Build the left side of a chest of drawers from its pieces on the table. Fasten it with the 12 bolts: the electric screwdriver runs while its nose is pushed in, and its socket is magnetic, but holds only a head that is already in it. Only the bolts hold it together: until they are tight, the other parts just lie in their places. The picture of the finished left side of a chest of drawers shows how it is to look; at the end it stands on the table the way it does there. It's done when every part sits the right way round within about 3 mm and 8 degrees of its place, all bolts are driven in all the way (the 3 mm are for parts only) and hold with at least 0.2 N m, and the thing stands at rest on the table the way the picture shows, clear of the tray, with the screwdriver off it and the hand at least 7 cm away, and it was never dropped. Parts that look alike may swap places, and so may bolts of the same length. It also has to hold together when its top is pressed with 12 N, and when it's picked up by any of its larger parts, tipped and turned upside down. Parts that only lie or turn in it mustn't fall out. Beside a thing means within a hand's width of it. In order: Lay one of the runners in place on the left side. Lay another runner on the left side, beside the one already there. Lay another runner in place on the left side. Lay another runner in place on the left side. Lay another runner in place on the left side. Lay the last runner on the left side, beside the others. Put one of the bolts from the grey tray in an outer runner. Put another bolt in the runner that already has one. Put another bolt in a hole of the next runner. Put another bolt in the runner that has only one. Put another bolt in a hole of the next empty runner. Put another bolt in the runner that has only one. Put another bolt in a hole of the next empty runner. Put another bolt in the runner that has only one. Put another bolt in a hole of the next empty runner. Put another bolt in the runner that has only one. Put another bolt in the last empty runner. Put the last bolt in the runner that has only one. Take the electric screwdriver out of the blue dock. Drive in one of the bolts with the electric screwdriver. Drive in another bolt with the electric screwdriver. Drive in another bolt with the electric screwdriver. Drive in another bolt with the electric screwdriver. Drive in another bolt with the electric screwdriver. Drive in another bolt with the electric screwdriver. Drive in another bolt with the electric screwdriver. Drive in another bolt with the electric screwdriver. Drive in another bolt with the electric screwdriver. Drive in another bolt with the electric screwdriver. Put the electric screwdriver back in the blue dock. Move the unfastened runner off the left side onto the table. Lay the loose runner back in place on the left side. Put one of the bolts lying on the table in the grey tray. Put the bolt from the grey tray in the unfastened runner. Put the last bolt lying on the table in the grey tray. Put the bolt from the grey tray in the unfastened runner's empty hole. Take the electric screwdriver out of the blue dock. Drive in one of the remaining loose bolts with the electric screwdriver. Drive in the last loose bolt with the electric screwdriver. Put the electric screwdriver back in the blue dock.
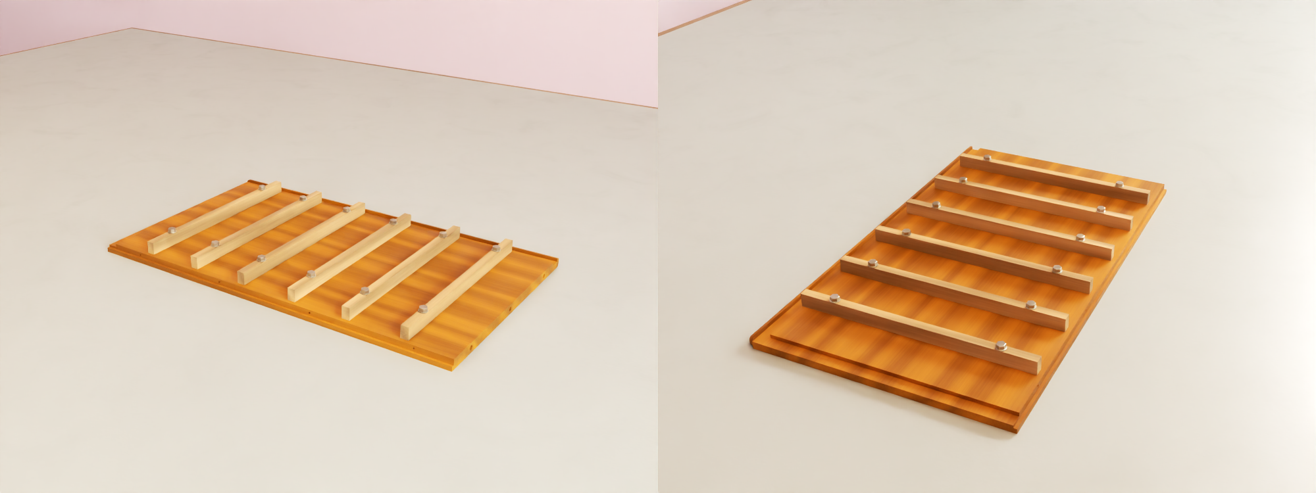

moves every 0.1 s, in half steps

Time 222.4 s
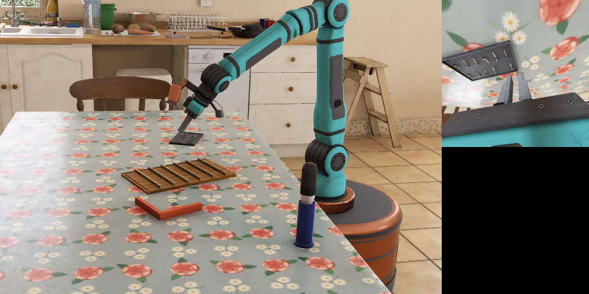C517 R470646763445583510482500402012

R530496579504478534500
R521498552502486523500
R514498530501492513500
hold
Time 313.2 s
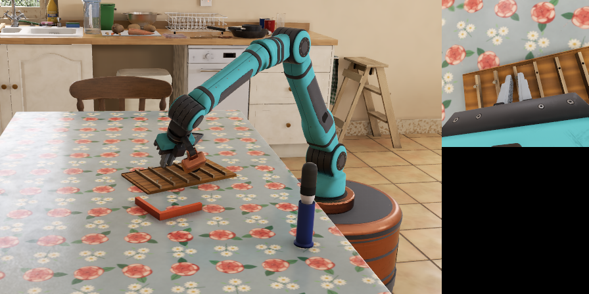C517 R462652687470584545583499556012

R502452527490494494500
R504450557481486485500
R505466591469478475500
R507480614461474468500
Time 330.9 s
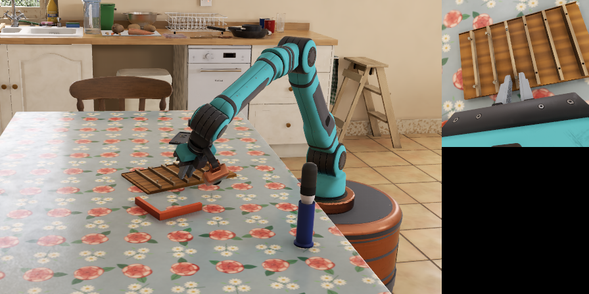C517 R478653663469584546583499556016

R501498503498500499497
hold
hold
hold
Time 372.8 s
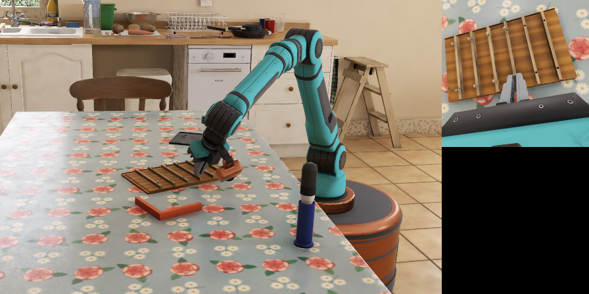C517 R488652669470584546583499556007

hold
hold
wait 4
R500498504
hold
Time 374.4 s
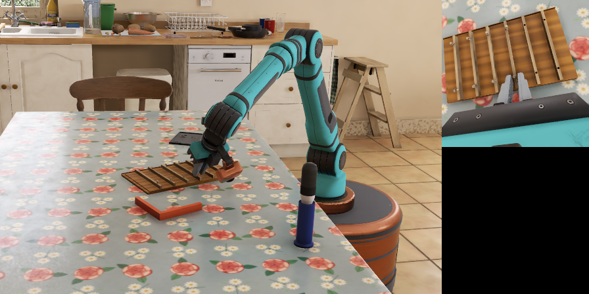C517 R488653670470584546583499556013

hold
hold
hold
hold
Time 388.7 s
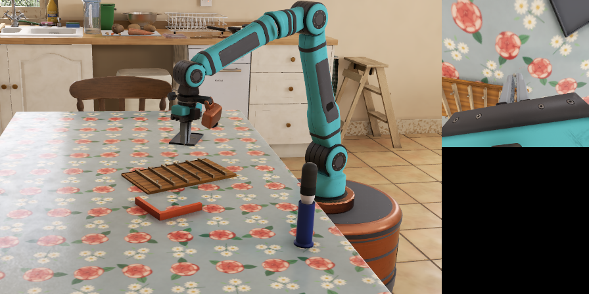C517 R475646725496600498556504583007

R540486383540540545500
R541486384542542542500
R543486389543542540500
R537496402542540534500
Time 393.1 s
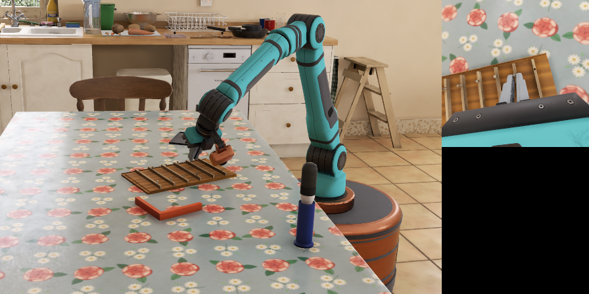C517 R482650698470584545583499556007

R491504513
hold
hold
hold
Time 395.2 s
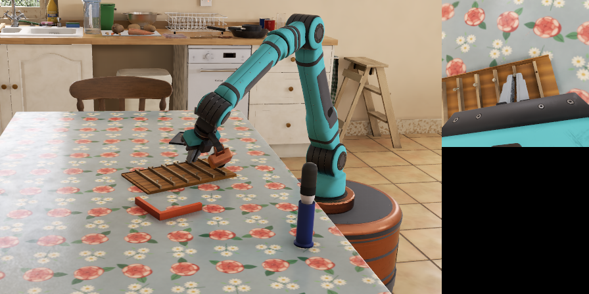C517 R481653699470584545583499556007

hold
hold
hold
R499496502
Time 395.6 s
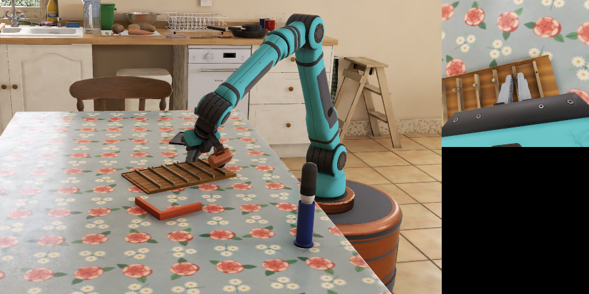C517 R481653700470584546583499556012

hold
hold
hold
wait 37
R501486503
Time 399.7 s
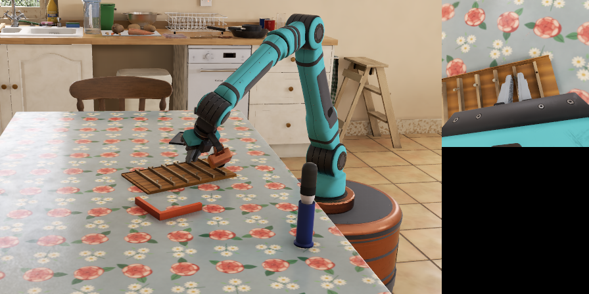C517 R481653700470584546583499556012

R501468506
R500454522492496495500
R499450547483488486500
R496460576470480476500
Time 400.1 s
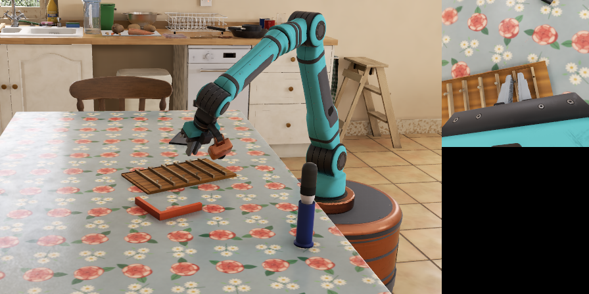C517 R481648702471586542582499558012

R495478599461472468500
R497492615457470463500
R500500621455468459500
R503504625457468456500
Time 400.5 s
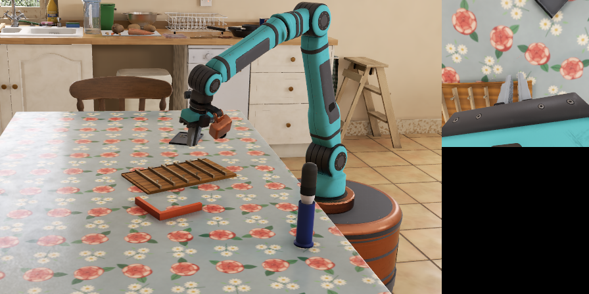C517 R481646720486598516570499571012

R504504626459466452500
R503506625462466452500
R501504624463466450500
R500502626467468448500
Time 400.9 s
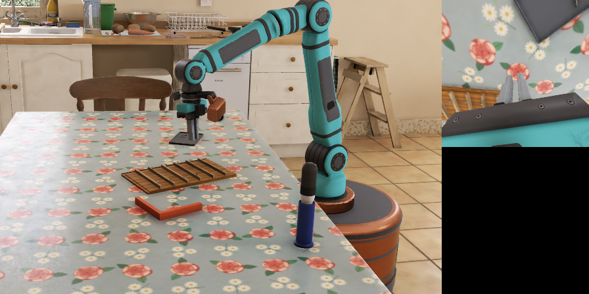C517 R482647740511599493556499583012

R500500629470468447500
R504498631474468445500
R505498632475466443500
R509496627479468444500
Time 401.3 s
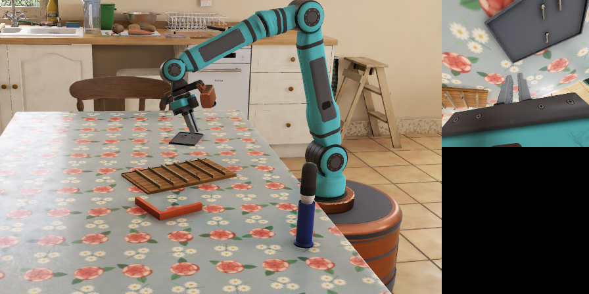C517 R482647760541589482540500592012

R507498619481470448500
R506496601486474455500
R506496580492478464500
R506496554497484475500
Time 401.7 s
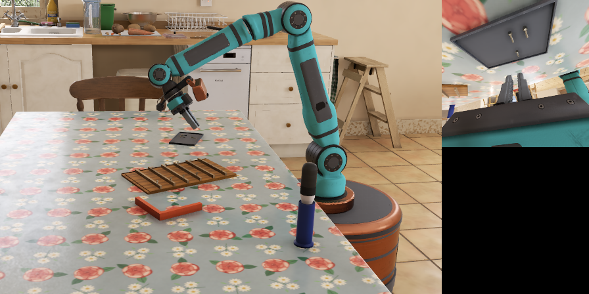C517 R483647775561577481528502596012

hold
R504498512502496494500
hold
hold
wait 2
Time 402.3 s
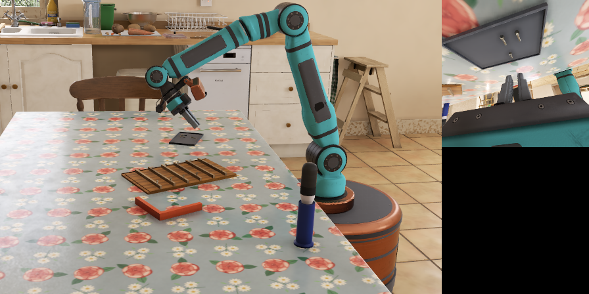C517 R483647778566573483525500597012

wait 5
R496508502
R491522503
R485540505
R482550505
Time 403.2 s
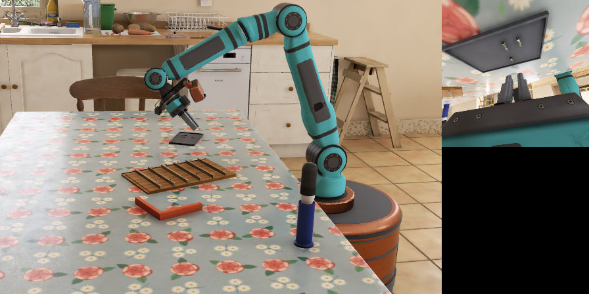C517 R482649779566573483525500597012

R486548503
R491538503
R497524501
hold
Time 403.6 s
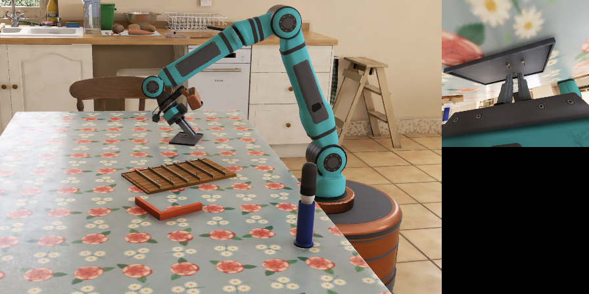C517 R480656779567573483525500597012

hold
hold
hold
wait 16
R503502499500500500497
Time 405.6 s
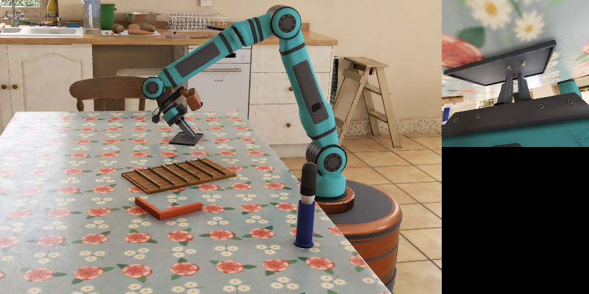C517 R480657779567573483525500597011

hold
R502502501500500500497
hold
hold
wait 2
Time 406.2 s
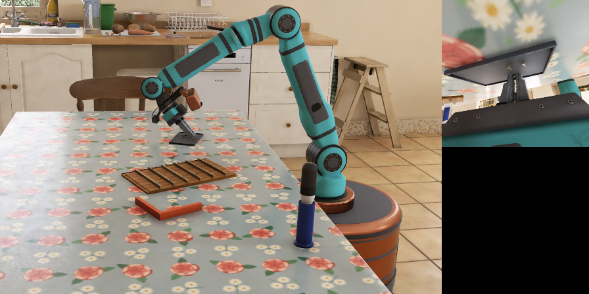C517 R480657779567572483525500597006

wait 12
R503496499502500504500
R501480498502500511500
R501462491504502519500
R506448466507506530500
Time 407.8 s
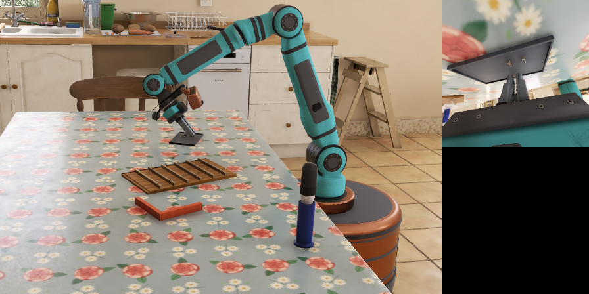C517 R480654779563576484525500597006

R512448437510512540500
R518462405512518544500
R523476384512522544500
R526486371513524542500
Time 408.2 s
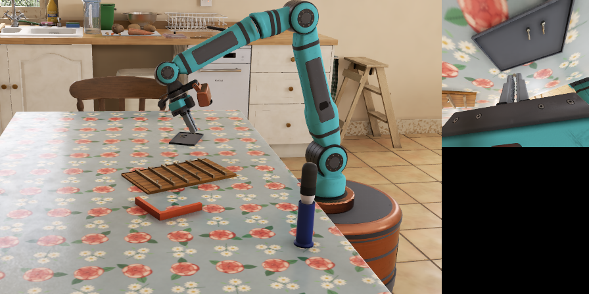C517 R482649764543589485534499594006

R527490365513526539500
R531492363516526539500
R532492361516526539500
R533492360517526540500
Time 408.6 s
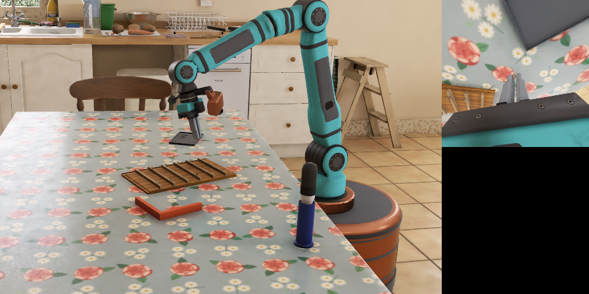C517 R485648743522597490546498589006

R533492360518526538500
R533490364518526538500
R532490366519526536500
R531490367522524536500
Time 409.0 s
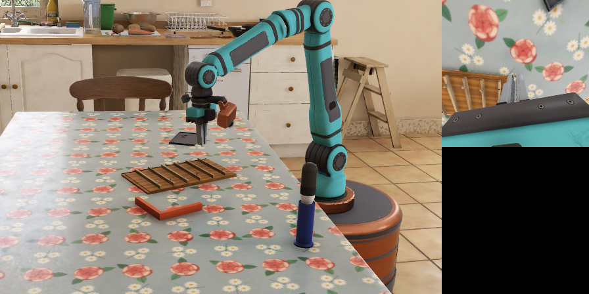C517 R489647725504600499557499582006

R531488367523524534500
R530488369524524532500
R530488372524526532500
R532486373527526532500
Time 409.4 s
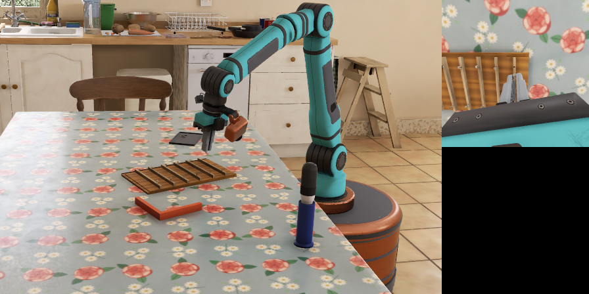C517 R494645701485598516569499572006

R532486373527524532500
R535486372531524529500
R534488377529524528500
R530502391529522526500
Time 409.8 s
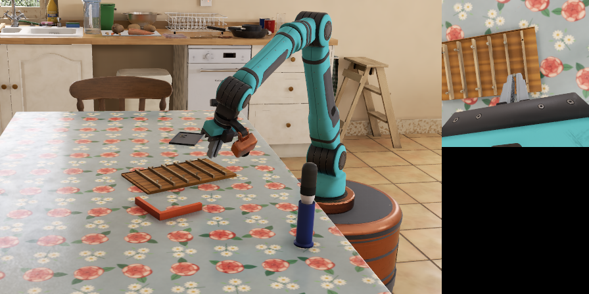C517 R499643681474590534578499562006

R520518413525520521500
R508534450517514514500
R497538482
R496528502
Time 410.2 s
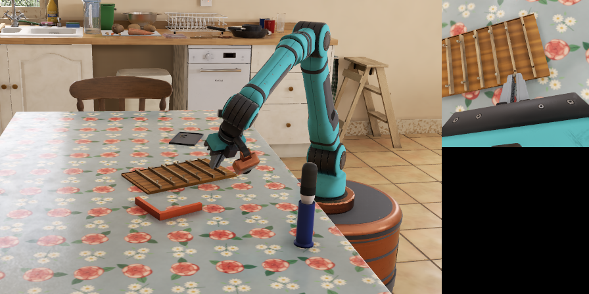C517 R500648672470584545583500556006

R496514507
hold
hold
hold
hold
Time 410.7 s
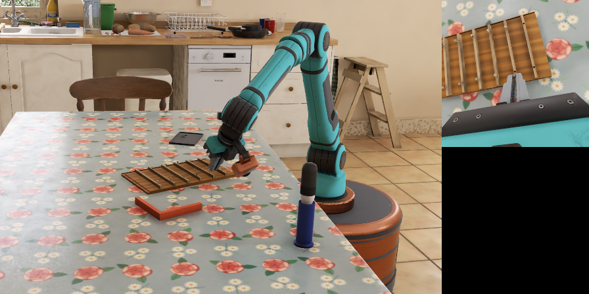C517 R499650673470584545583500556006

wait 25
R500498504
R496500509
R490502515
R488506518
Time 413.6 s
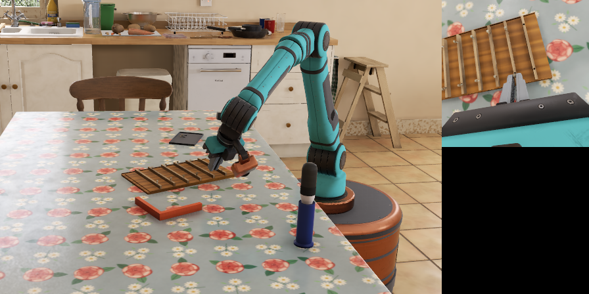C517 R499650674470584545583499556006

R487508516
R492506512
hold
hold
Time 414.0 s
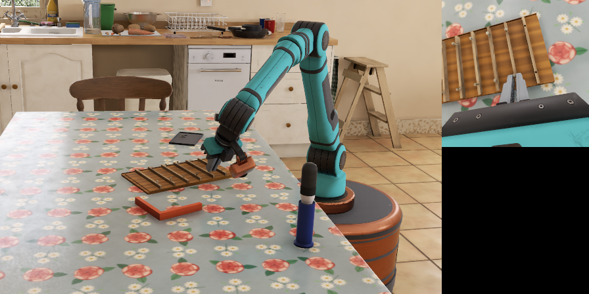C517 R498651676470584545583500556006

hold
hold
hold
hold
R498496503
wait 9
R502498501
hold
hold
hold
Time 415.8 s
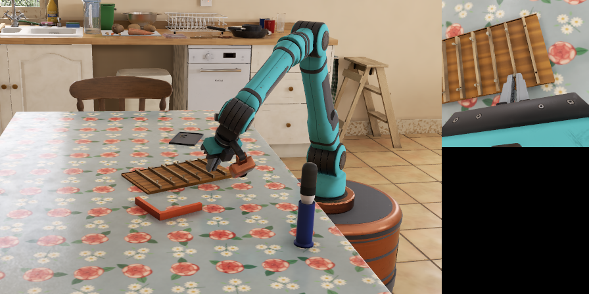C517 R497651676470584545583500556006

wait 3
R501500503
R501506503
hold
R499504502
hold
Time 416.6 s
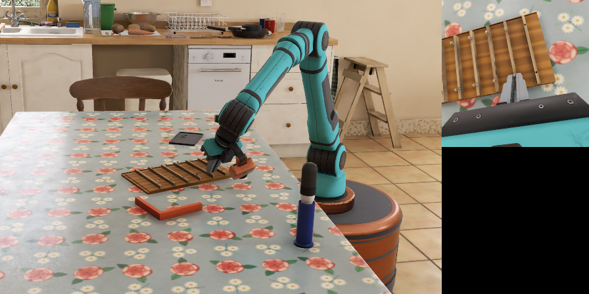C517 R498652676470584545583500556006

hold
R500498504
hold
hold
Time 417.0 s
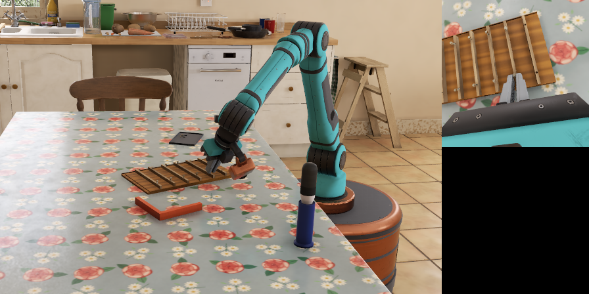C517 R497653676470584545583500556006

hold
R499498502
hold
R499498502500500500506
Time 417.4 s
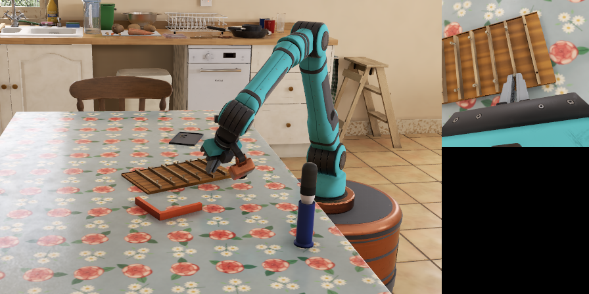C517 R497653676470584545583500556010

hold
hold
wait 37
R501488503
R500470504
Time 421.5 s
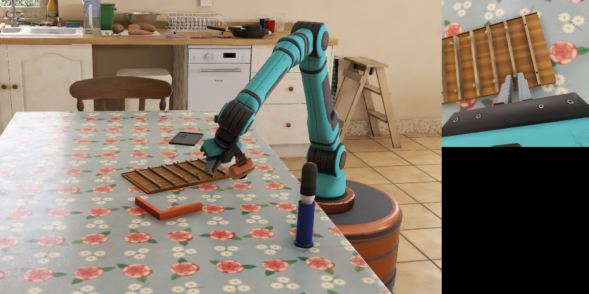C517 R497652676470584545583499556012

R496456521493496496500
R489452547486490489500
R477460580476482482500
R471474605470476476500
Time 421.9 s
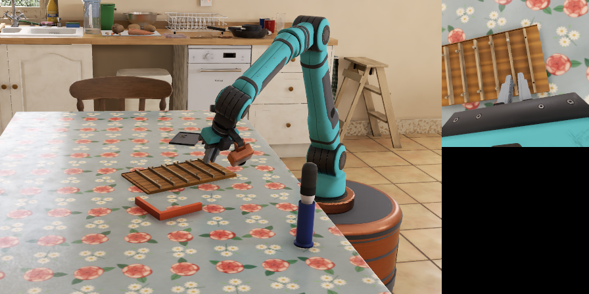C517 R495646683473589537580499561012

R465488620466472471500
R466498626464472467500
R465504628465472466500
R468506627466472464500
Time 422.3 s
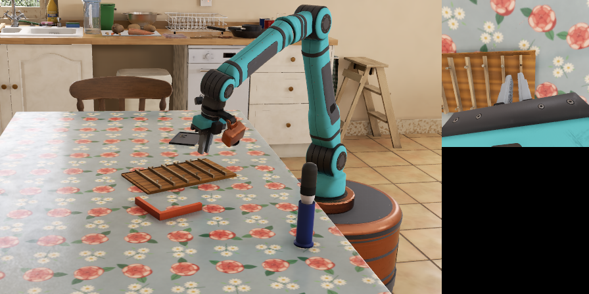C517 R491646700483597518571499571012

R467506629469470463500
R469504630470470462500
R468504634471470460500
R470502635474472459500
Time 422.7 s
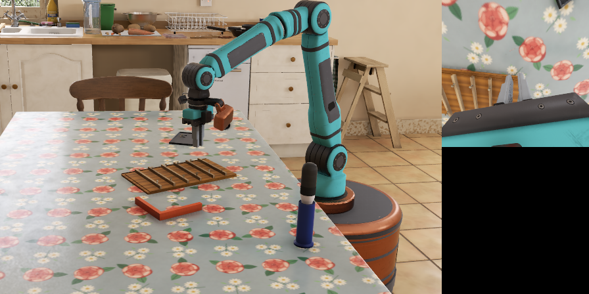C517 R486647723505600498556499583012

R469500637475472458500
R469498637477472459500
R469498637478472457500
R469498637480470456500
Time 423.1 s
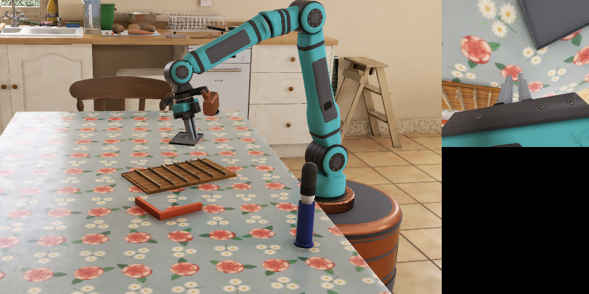C517 R481648742525596487545500589012

R471496638484470454500
R471496638487470454500
R473496635489470455500
R473492627489472457500
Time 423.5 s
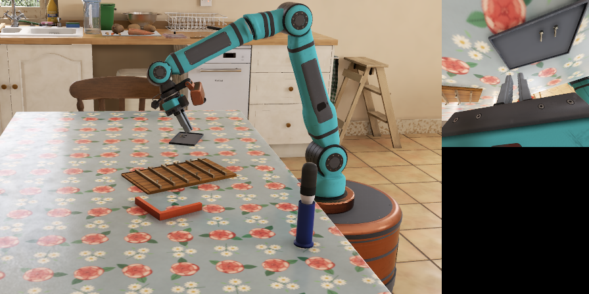C517 R476647766552584484528501596012

R476494611493476462500
R479494589496482469500
R486496562500486478500
R492496535501492487500
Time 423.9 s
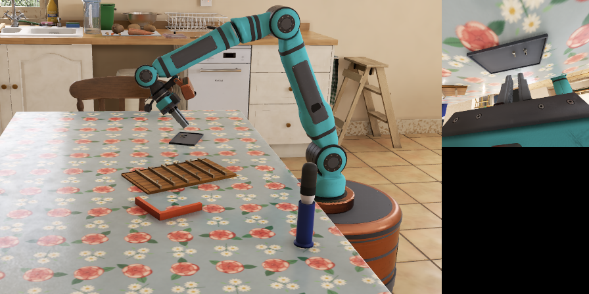C517 R473647779565574486519501598012

hold
hold
hold
hold
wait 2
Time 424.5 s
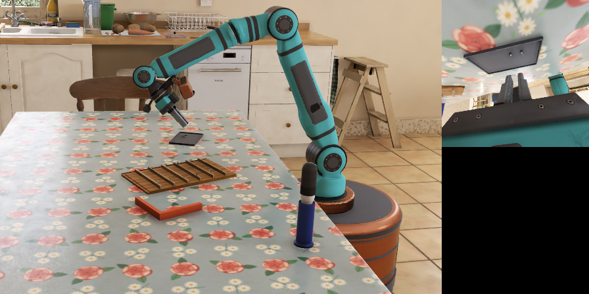C517 R473646781568573488518500598012

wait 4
R500504500
R494516501500502500500
R489530502
R485544505500504500500
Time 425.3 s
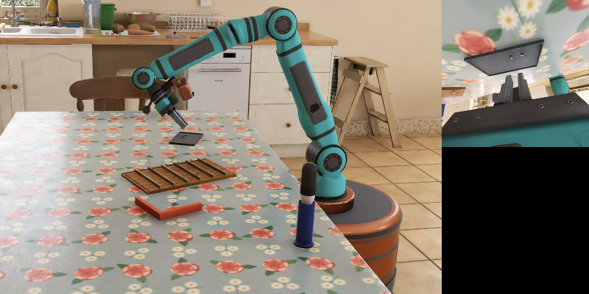C517 R472649781568572488518500598012

R485548505500506500500
R491544503
R494534501
hold
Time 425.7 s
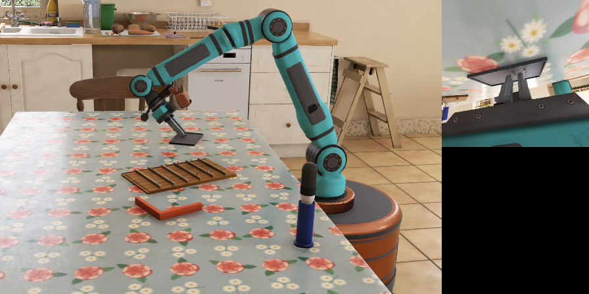C517 R470656781568572486521500598012

hold
hold
hold
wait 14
R503500499501500503497
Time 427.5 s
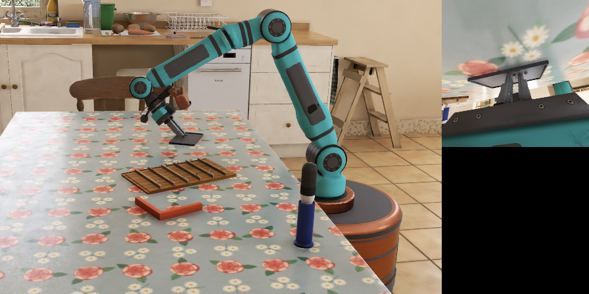C517 R469657781568572486521500598012

hold
hold
R503500499500500500497
hold
